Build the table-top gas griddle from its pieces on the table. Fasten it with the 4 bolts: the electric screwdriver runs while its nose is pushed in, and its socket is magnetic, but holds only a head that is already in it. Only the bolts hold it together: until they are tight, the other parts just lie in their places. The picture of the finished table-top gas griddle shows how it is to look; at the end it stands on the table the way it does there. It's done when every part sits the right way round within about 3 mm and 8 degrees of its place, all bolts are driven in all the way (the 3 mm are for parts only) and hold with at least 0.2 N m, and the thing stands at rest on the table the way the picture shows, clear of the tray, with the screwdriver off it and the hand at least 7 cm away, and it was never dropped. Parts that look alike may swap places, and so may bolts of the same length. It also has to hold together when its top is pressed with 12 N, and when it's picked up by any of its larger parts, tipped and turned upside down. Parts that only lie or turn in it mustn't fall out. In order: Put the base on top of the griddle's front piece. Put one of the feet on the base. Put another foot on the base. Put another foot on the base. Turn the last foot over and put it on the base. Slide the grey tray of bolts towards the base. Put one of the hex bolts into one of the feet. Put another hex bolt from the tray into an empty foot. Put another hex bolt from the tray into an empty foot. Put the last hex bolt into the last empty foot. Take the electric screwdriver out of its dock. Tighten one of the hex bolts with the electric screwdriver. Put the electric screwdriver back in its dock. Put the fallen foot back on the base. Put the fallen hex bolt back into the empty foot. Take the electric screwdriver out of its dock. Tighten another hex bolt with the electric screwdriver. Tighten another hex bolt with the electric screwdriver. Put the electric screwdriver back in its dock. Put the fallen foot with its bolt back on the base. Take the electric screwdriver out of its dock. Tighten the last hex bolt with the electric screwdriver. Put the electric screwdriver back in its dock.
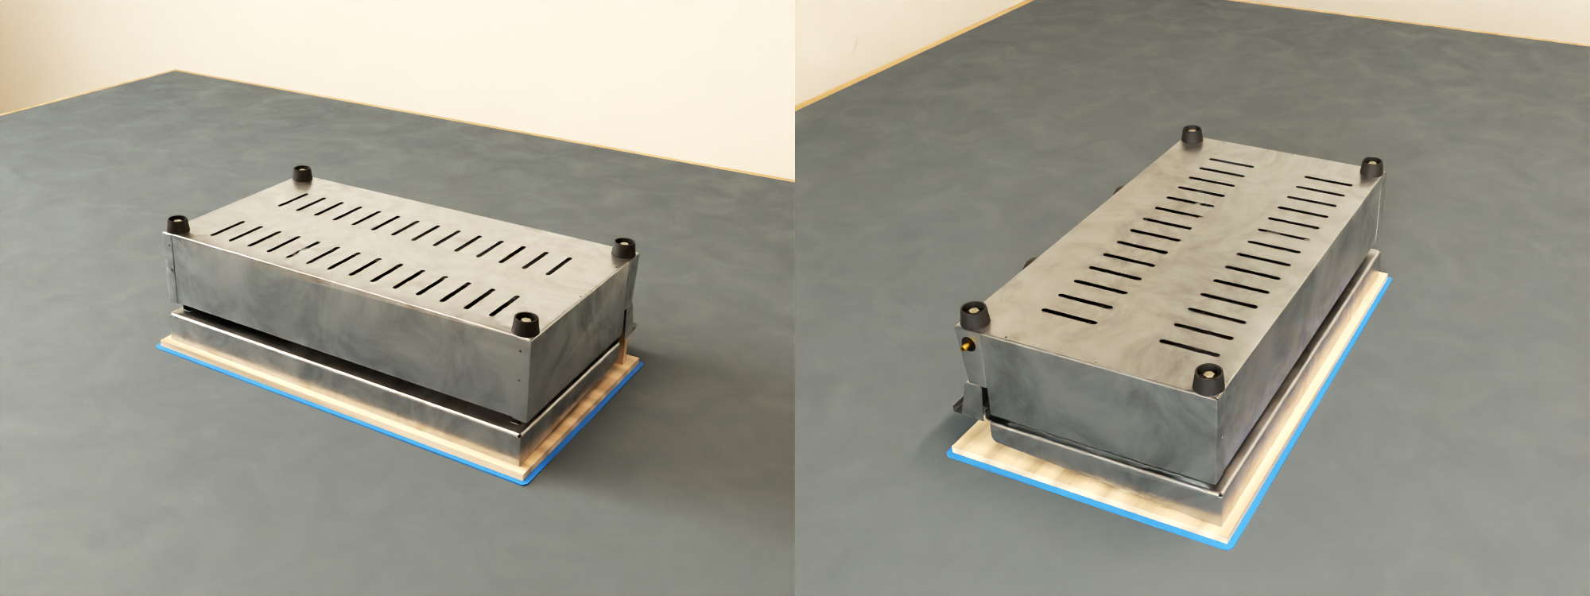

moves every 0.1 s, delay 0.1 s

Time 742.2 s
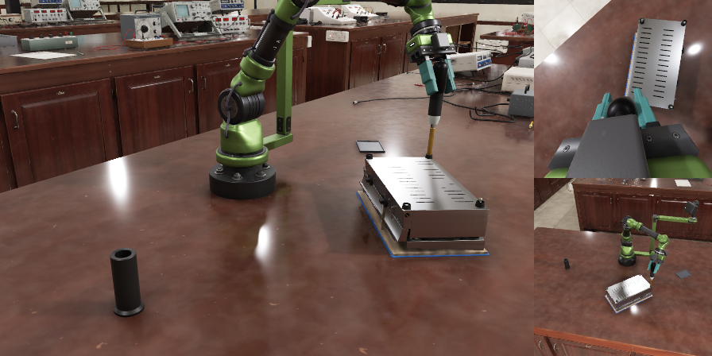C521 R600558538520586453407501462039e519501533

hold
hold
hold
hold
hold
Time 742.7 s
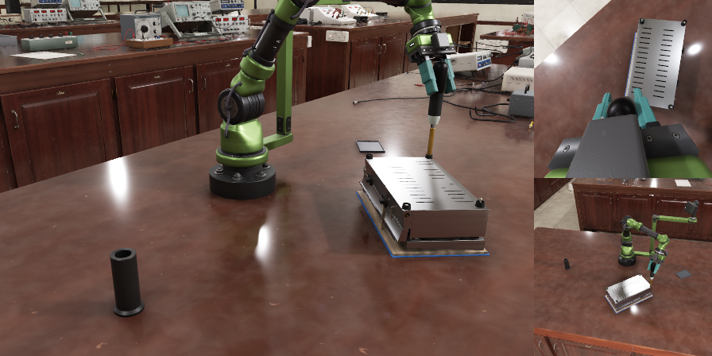C521 R600558538520586453407501462039e519501533

hold
hold
hold
hold
hold
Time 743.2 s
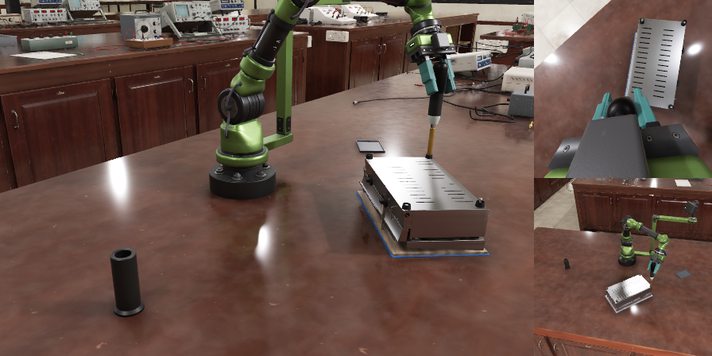C521 R600558538520586453407501462039e519501533

hold
hold
hold
hold
hold
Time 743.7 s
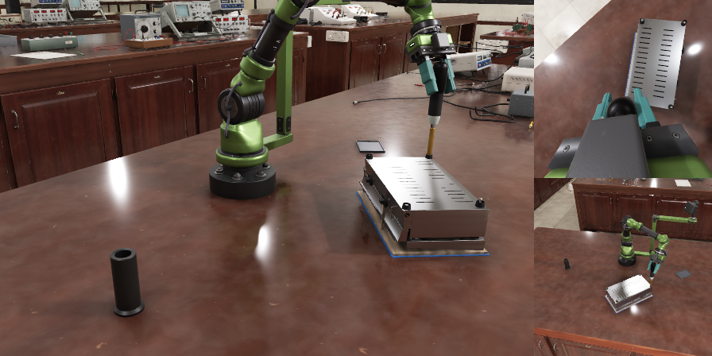C521 R600558538520586453407501462039e519501533

hold
hold
hold
hold
hold
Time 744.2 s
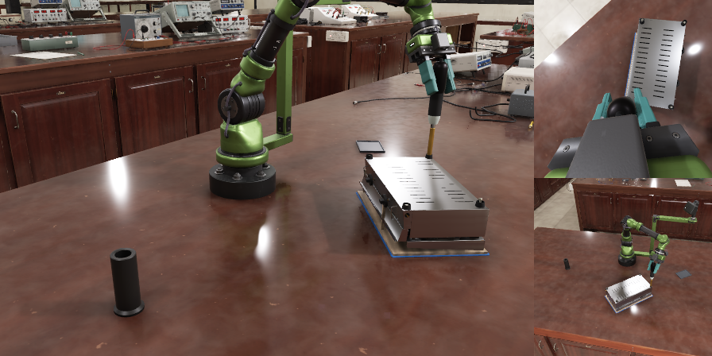C521 R600558538520586453407501462039e519501533

hold
hold
hold
hold
hold
